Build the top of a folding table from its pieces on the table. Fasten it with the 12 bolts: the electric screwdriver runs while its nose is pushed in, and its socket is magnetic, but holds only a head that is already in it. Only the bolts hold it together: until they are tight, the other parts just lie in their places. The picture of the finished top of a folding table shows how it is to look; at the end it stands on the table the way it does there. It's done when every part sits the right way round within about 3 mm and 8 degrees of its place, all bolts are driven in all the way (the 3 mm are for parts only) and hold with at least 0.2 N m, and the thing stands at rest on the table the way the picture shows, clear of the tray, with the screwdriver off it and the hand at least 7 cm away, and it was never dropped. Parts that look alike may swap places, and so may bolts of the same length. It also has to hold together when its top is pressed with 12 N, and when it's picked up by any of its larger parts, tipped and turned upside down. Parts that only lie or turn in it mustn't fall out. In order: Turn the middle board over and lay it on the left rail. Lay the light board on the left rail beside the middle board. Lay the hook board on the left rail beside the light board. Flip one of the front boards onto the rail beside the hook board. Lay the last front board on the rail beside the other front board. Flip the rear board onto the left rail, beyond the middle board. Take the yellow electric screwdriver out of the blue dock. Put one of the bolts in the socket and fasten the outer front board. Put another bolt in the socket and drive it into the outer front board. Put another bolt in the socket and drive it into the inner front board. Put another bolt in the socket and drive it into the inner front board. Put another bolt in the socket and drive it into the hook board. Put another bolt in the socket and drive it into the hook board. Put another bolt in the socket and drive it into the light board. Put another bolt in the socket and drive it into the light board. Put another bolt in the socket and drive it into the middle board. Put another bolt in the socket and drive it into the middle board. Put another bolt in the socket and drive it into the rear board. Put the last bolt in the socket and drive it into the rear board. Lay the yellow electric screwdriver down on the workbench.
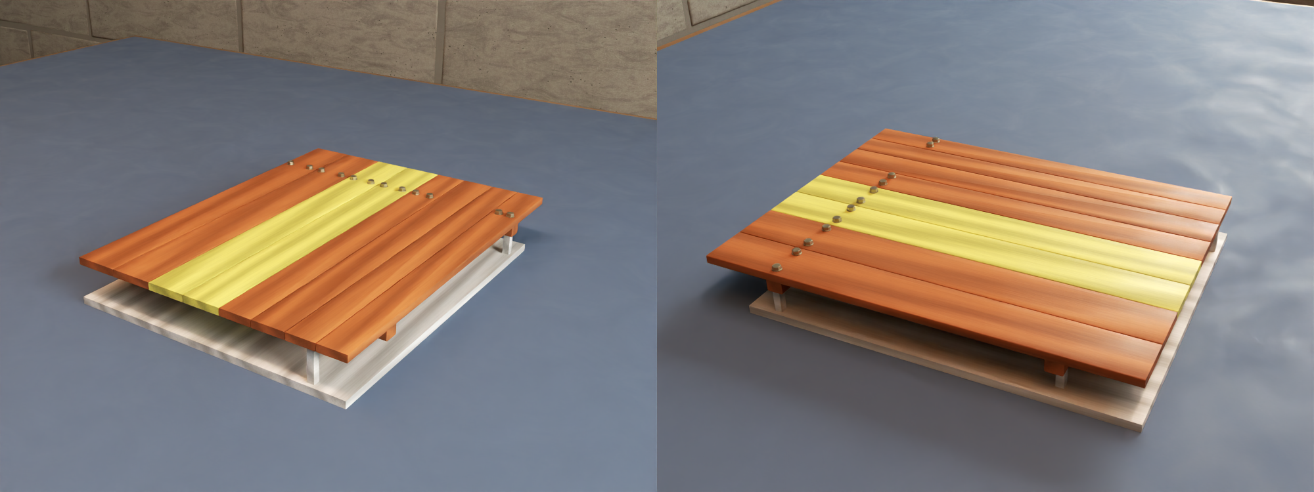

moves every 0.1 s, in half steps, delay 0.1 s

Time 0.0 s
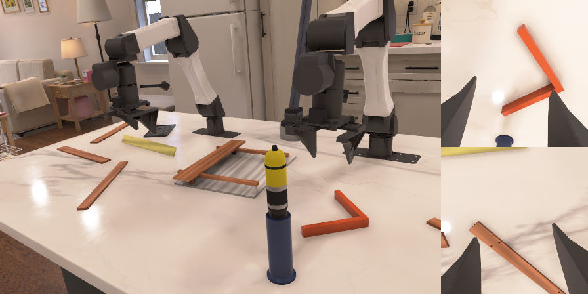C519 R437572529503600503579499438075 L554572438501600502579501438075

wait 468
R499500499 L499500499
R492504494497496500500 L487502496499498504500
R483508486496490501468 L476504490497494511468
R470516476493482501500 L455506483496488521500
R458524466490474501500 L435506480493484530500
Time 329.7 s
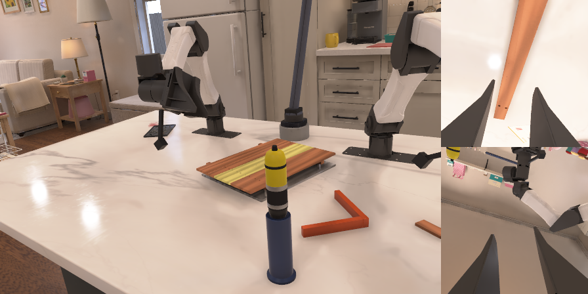C519 R484547461581501441552548571039 L598587382517596478591493540040

R496502496
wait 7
L503518506
L503528506
L504542504
L500550500500500497500
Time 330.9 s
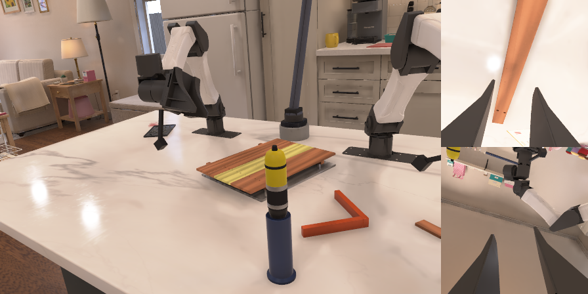C519 R484547461581501441552547571039 L598589383517596480591493540040

L503552500
L500544500501502499500
L497534500
L497522503
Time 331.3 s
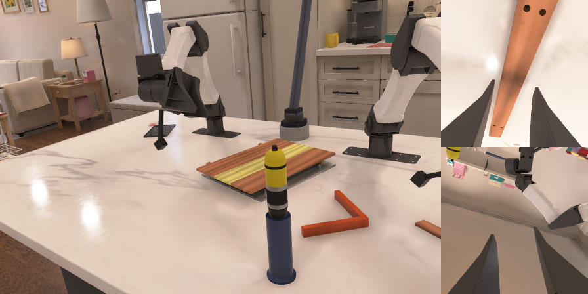C519 R484547461581501441552547571039 L598597383517596479592492540040

L499514504501500499500
hold
hold
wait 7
L499508501501500499495
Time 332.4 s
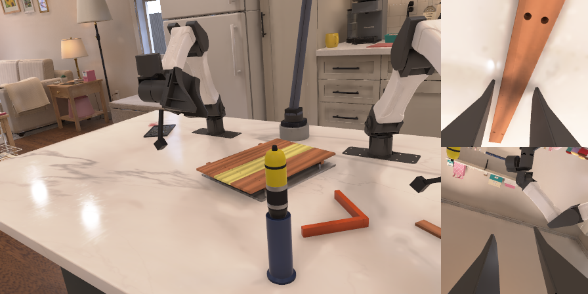C519 R484547460581501441552547571039 L598599383517596479592492539040

hold
L500508503501500499495
hold
L497510503501502499495
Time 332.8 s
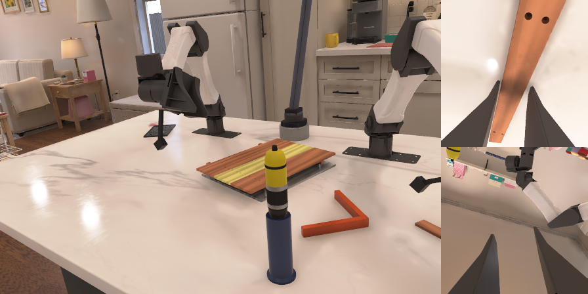C519 R484547460581501441552547571039 L598599383517596478591492540030

hold
L500510503501500499495
hold
L499510504501500499495
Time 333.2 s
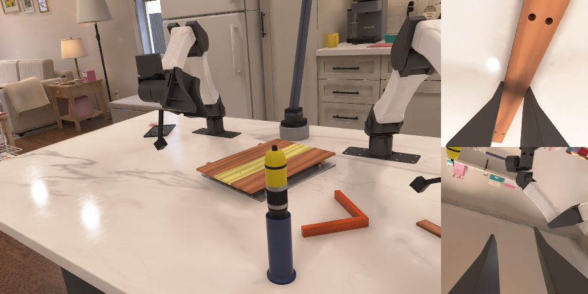C519 R484547460581501441552547571039 L598599383517596478592492539023

hold
L499510504503500500495
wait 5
L499504504
L499494504
L499480504
L499464501
L496460499
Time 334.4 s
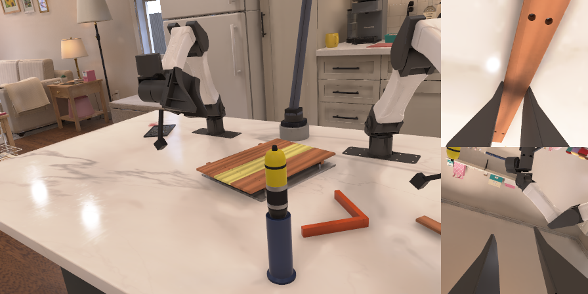C519 R484547460581501441552547571039 L598596383517596479592492539023

L500466500
L500474500497500500500
hold
L496484496
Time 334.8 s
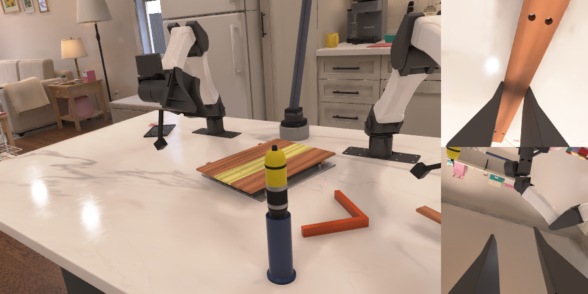C519 R484547460581501441552547571039 L598592384518596480591491540023

hold
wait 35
L499484496
L497480497
L493474499497498503500
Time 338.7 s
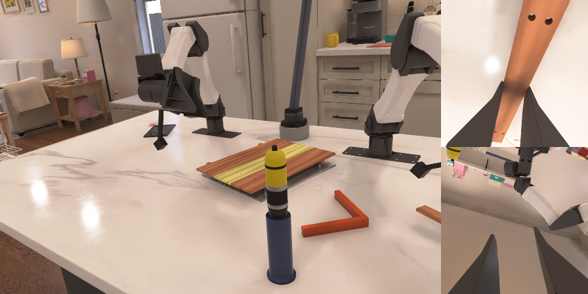C519 R484547460581501441552548571039 L598592384518596480592491539023

L479470501497498508500
L460468506497496514500
L438468511499494521500
L418468514499492530500
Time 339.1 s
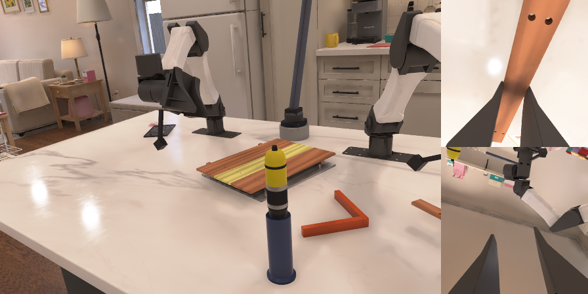C519 R484547460581501441552548571039 L594589385513597480591496541023

L400464518499490538500
L390460526500486545500
L390456534503486548500
L393454543507484549500
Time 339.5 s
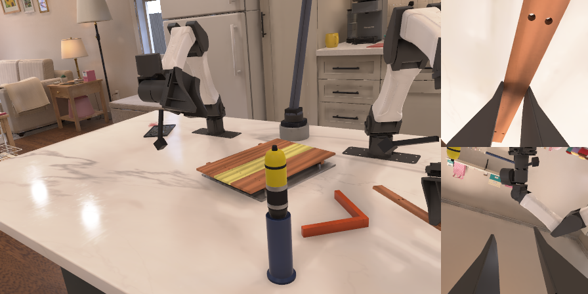C519 R484547460581501441552548571039 L576583388491598481587518547023

L397452550510486549500
L401448557513486549500
L408444564517488548500
L411438569521492547500
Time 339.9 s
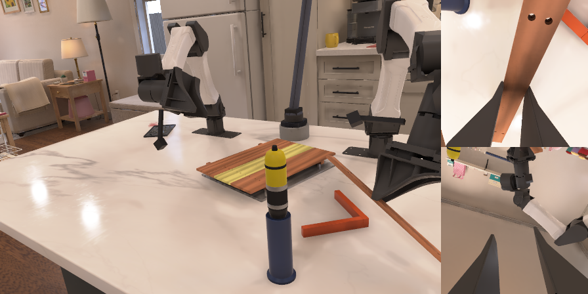C519 R484547460581501441552548571039 L555575397460590484571541557023

L414438572523496545500
L417436575523500542500
L419436578525504540500
L419434578525508537500
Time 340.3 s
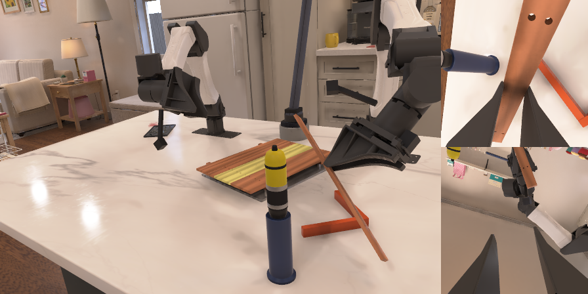C519 R484547460581501441552548571039 L539565411435576495555551567023

L422440575527512532500
L424442576528514528500
L424444579528518525500
L424442582527520524500
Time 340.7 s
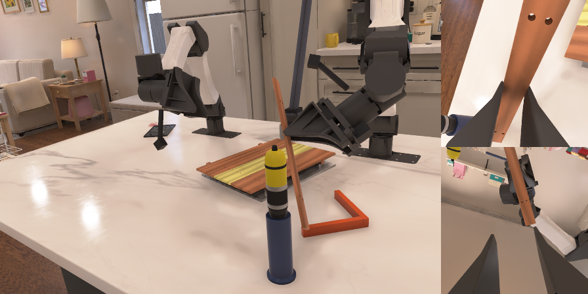C519 R484547460581501441552548571039 L523554425420559513548549573023

L425440584527522521500
L429444582524522518500
L431452578520522514500
L435464568514518511500
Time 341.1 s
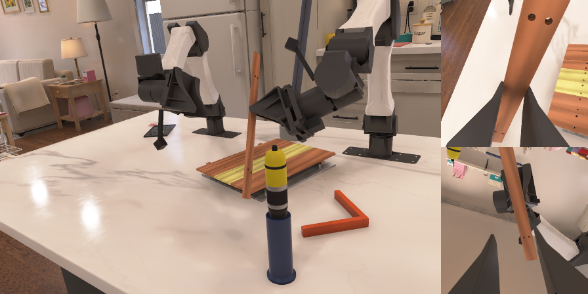C519 R484547460580501441552548571039 L509544441417544535553541574023

L442476555511514508500
L453488541508508506500
L466500528
L479504518503502500500
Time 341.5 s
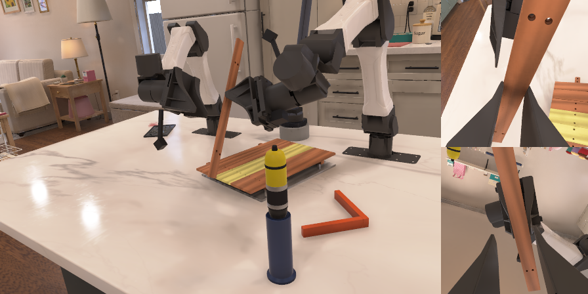C519 R484547460580501441552548571039 L498539453419536546558538572023

hold
hold
L497498500
hold
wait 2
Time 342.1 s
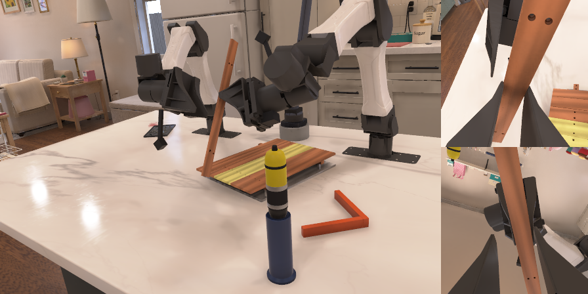C519 R484547460580501441552548571039 L495540455419536547558537572023

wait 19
R503506492
R513510487501500499500
R521514479
R534514472
R537512472
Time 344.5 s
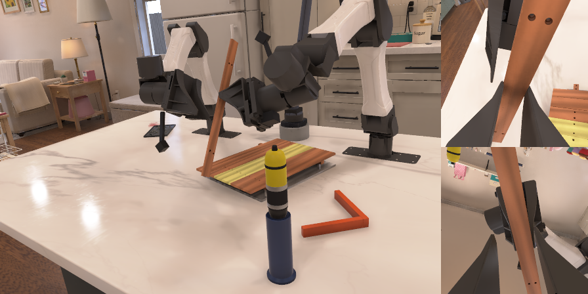C519 R486548459580501441552546572039 L495540455419536547558537572023

R530508476
R517504480
R508500486
R506500492
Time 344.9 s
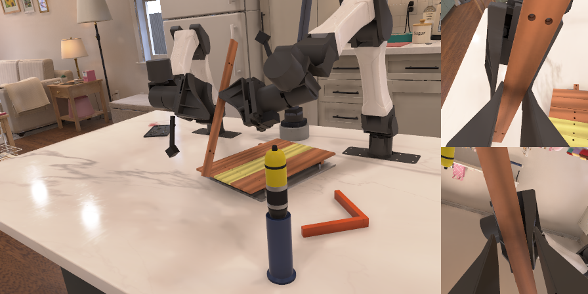C519 R492550454581501441552547572039 L495540455419536547558537572023

R503502494501500499500
R501502496
hold
hold
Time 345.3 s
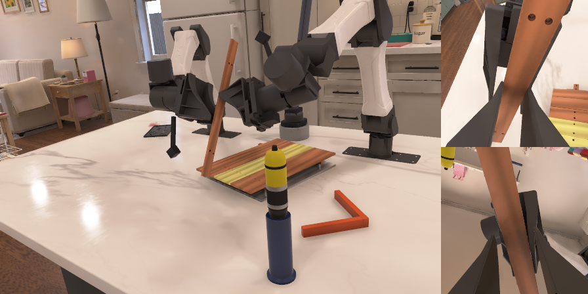C519 R492550454581501441552546572039 L495540455419536547558537572023

hold
hold
hold
hold
hold
hold
hold
hold
hold
hold
R501502499
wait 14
R501502499500500500495
hold
hold
hold
hold
hold
R501502499500500500495
hold
R501502499500500500495
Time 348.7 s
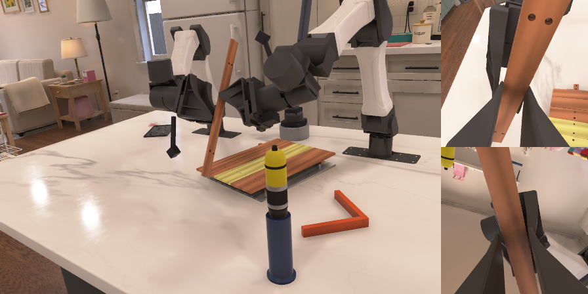C519 R492550454581501441552546572029 L495540455419536547558537572023

hold
R501502499500500500495
hold
hold
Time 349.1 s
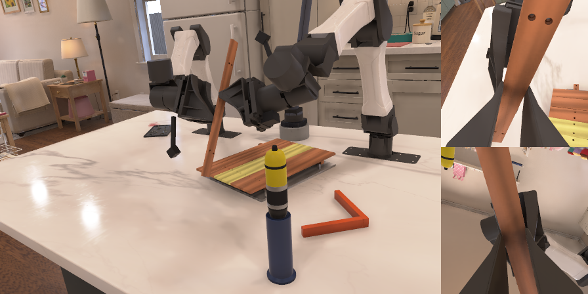C519 R492550454581501441552546572022 L495540455419536547558537572023

hold
R501502499500500500495
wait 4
L497498500500500500517
hold
hold
hold
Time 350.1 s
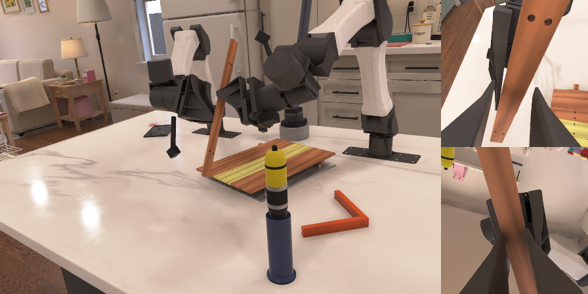C519 R492550454581501441552546572022 L495540455419536547558537572040

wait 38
R499500501 L503500497
R496500504 L510500493
R497498508504502499500 L518498487
R494494511510502496500 L531496475501498501500
R494484514518506490500 L545494458501494501500
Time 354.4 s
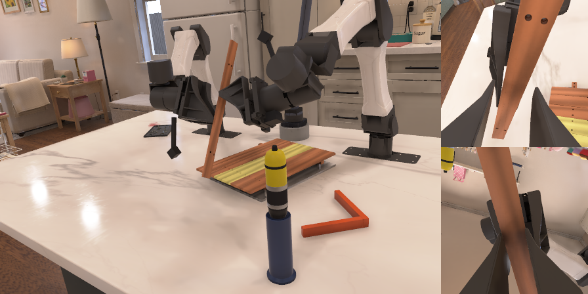C519 R492551454580502440553544573022 L498540453419536547558537572040

R497476514525508486500 L554492446501490501500
R506468514534512483500 L561486436501486501500
R513466513544516482500 L568484432501480501500
R520466514549518479500 L573482426501476501500
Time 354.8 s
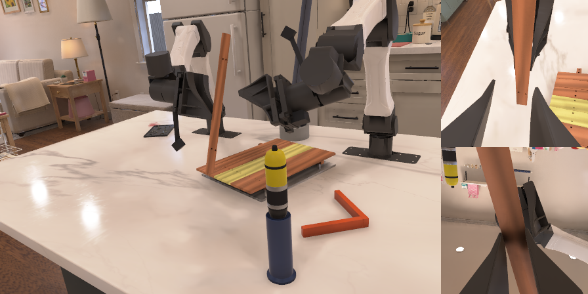C519 R492549457577507436561522576022 L508538442415535540552537577040

R528470520552520479500 L579476424500474500500
R533476527554520480500 L585470429500472500500
R533480532554522480500 L589466436499472501500
R530484538555524482500 L589464442497474503500
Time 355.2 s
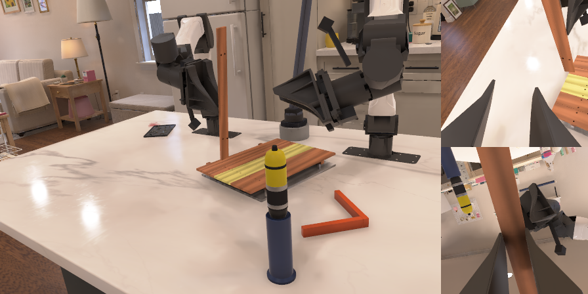C519 R497546461570522432571484568022 L524535427409535523536536586040

R528490542555524484500 L585466443497474503500
R528494545554524486500 L576468452497476503500
R528500548554526486500 L566470467497482503500
R526508554554528489500 L549472482499488501500
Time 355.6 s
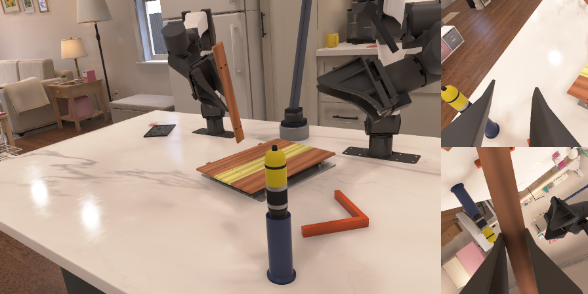C519 R503546470562542433577453542022 L539530415406535506520537591040

R524514555554528491500 L534480491499492501500
R523518559555530496500 L521486499499494501500
R523524559554532497500
R518530561552532501500 L504494504
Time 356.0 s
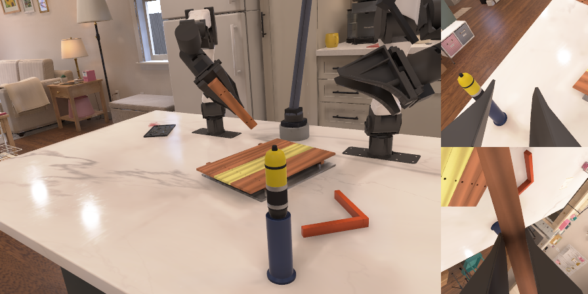C519 R508552481552564443579439504022 L545527413406534500514538591040

R514538562551532503500
R510546564552532507500
R509552565552534510500
R504556566552534513500
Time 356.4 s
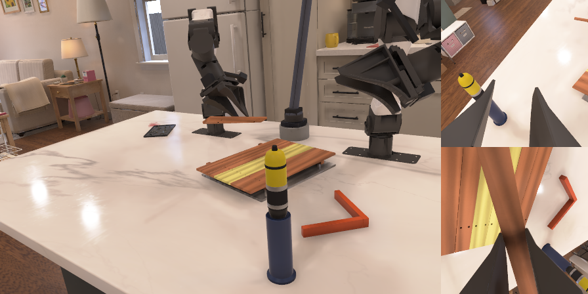C519 R510561493538583460578448465022 L545527413406534500514538591040

R501564569551534517500
R499570572550534521500
R499574575548532523500
R496570569542528523500
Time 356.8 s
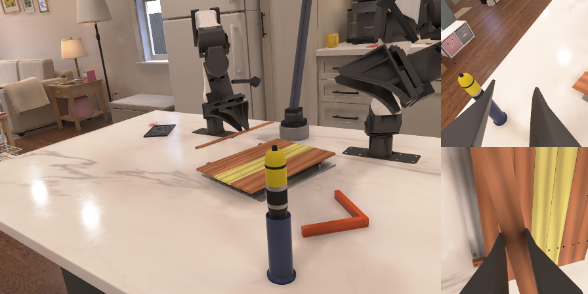C519 R510573507520597484570474434022 L545527413406534500514538591040

R494560559535522521500
R496546547525516517500
R496532533518510513500
R497518520511506508500
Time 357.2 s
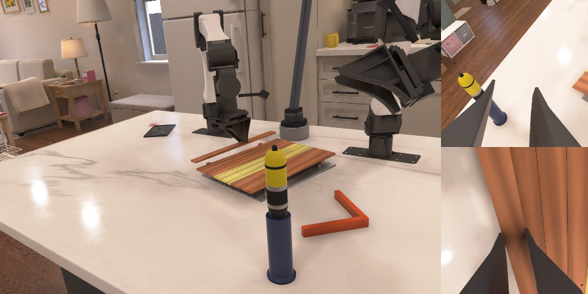C519 R509584517506600502562498421022 L545527413406534500514538591040

hold
hold
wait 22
R499510504
R501514501501500501500
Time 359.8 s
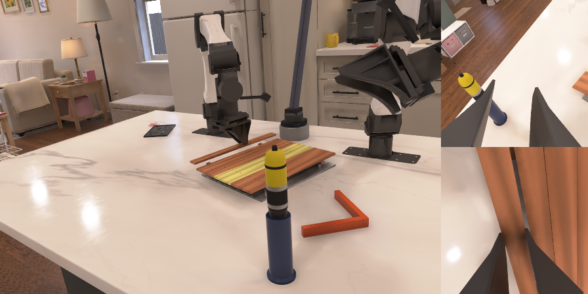C519 R509585518504600505560501420022 L545527413406534500514538591040

R503518500
R500516497
R499514499
hold
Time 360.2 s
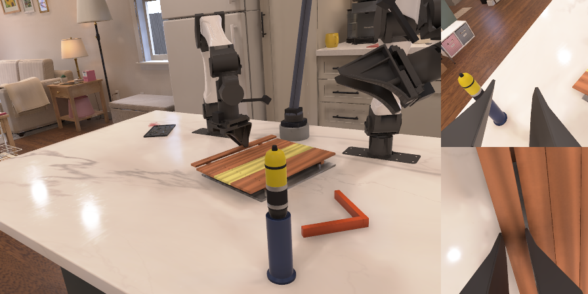C519 R509587518504600505560502420022 L545527413406534500514538591040

hold
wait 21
R500502497499500501500
R500498494496500499500
R499498493
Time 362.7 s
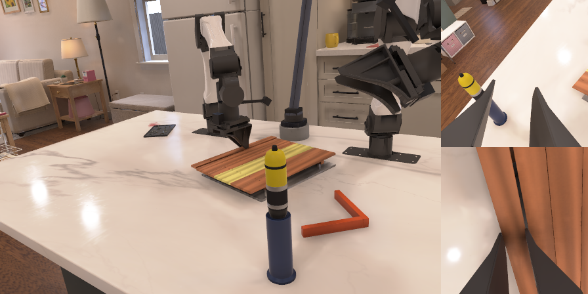C519 R509588518504600505560501420022 L545527413406534500514538591040

R501502496
R501504496
R500504494
hold
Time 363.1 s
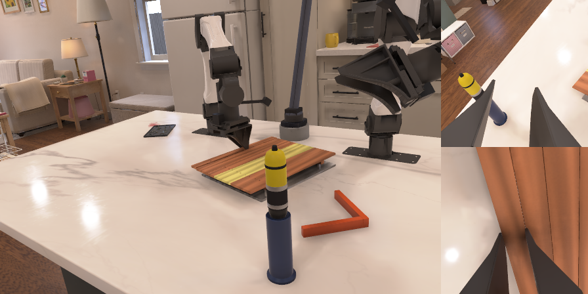C519 R510588517505600504561500420022 L545527413406534500514538591040

R500502497500500500514
R500502497500500500510
hold
hold
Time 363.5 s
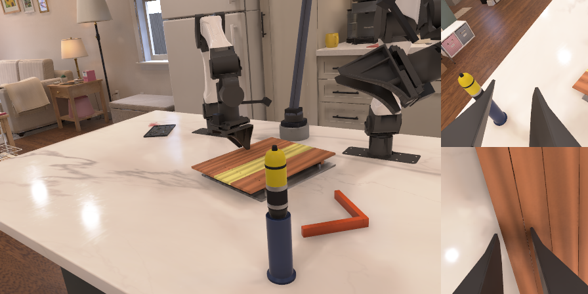C519 R510588517505600504561500420032 L545527413406534500514538591040

hold
R500502497
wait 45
R500498497 L500500500496502499500
R500494497 L497508500492502497516
R500488497 L494522494483502494500
R499484499 L487538490473506490500
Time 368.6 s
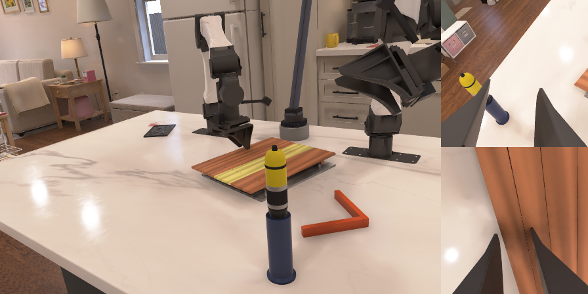C519 R509588517505600504560500420032 L545528413407536500516541590056

R500480500 L480550489462508487500
R501474501 L473564487453510484500
R501472499497500500500 L470574482448512482500
R499474496 L469572477441512480500
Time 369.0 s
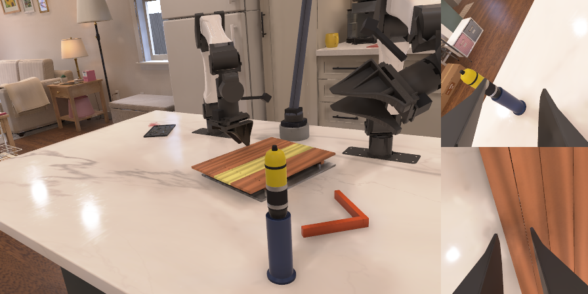C519 R510584517505600505561501420032 L541539411410544495526562574056

R500482497 L469570475439512482500
L469568475441512480500
L470564473438510480500
L469562472438510480500
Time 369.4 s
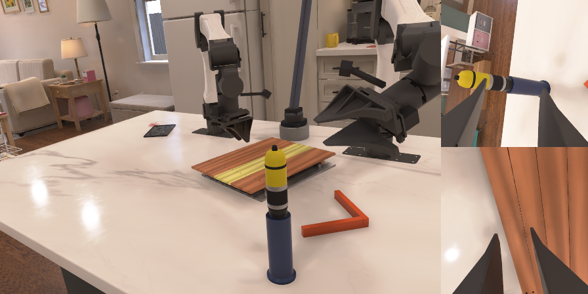C519 R510582517505600504561500420032 L535552407416551483541581541056

L472558472441510480500
L469548472438510480500
L469544469436510479500
L469544469439508479500
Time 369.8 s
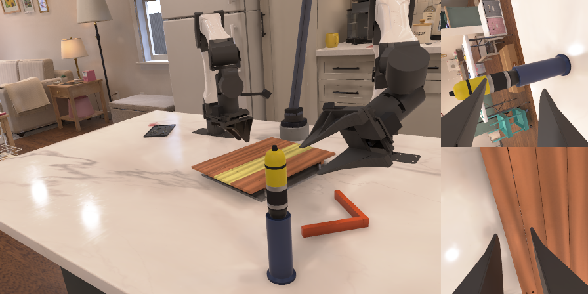C519 R510582517505600504560500420032 L530563401421552466555584502056

L473538468439506479500
L475534466439504479500
L477530466439504476500
L477524469439502476500
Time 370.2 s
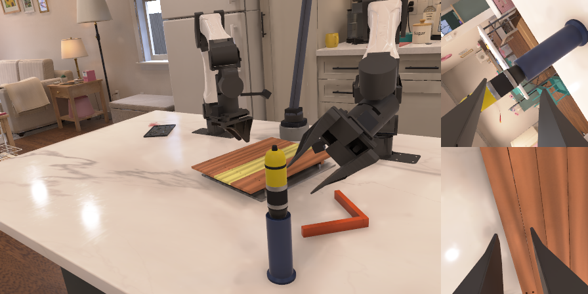C519 R510582517505600504560500420032 L525570394427545449565568466056

L482516473441500477500
L482510476441498477500
L484502479442494476500
L487498484443492477500
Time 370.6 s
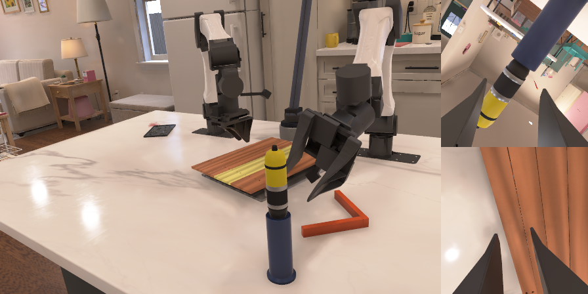C519 R510582517505600504560500420032 L521572389433531432574537444056

L490496490450492479500
R499492501 L494500494459492482500
L497502497469494486500
L499504499479496490500
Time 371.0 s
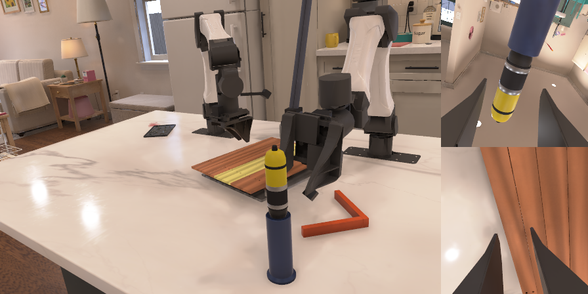C519 R509582517505600504560500420032 L519570387440515421580508441056

L500504500487496493500
hold
hold
hold
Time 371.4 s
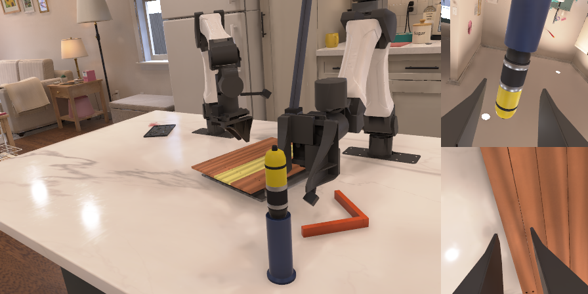C519 R510582517505600504560500420032 L519570387442511419582501442056

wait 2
L500506500
hold
L496506499
L493506493
L489502483
L480498472
L472496466
